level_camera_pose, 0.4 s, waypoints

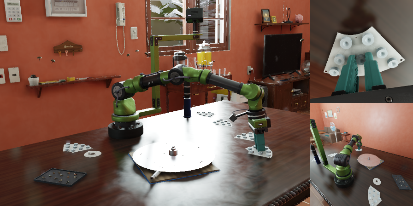R 397 442 1169, 14 99 -1, 6 0 100, 16. Camera 1228, -1 21 98, 100 3 0
R599611542514599499506500600016

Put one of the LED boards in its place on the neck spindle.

R585602538514599499505500600000
